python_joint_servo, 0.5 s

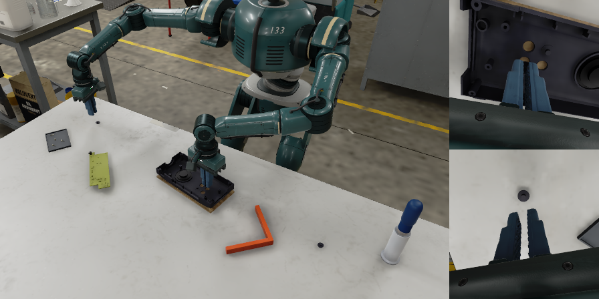R joints 75 79 -87 79 -91 77 -105, 417 -549 55, 0 0 -100, 97 25 0, 10. L joints 79 15 -92 76 -99 82 -126, 505 33 40, 1 0 -100, -15 -99 0, 5. Torso joints 333. Base. Camera 1179 497 854, -66 -39 -64, -51 86 0
right.servo_j([1.303, 1.379, -1.524, 1.384, -1.584, 1.352, -1.830])
right.gripper.move(0.010)
left.servo_j([1.381, 0.256, -1.612, 1.334, -1.734, 1.438, -2.204])
left.gripper.move(0.005)
torso.move(0.333)
base.move(0.000, 0.000, 0.000)

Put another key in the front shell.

right.servo_j([1.246, 1.358, -1.544, 1.393, -1.589, 1.275, -1.798])
left.servo_j([1.356, 0.245, -1.626, 1.309, -1.750, 1.411, -2.213])
left.gripper.move(0.000)
